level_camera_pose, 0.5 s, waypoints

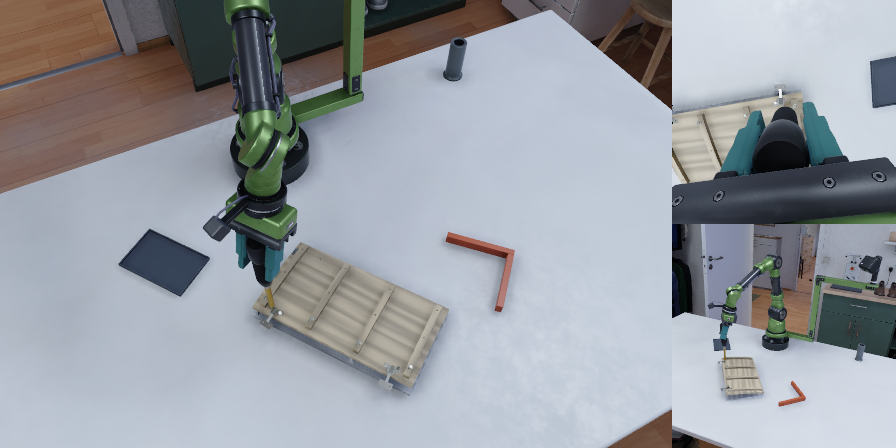R -123 778 488, -12 97 -21, -88 -1 47, 39. Camera 967, 0 81 59, 100 0 0
R469694372488597479412499547039

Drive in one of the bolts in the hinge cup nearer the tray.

R469695372487597478412499547000
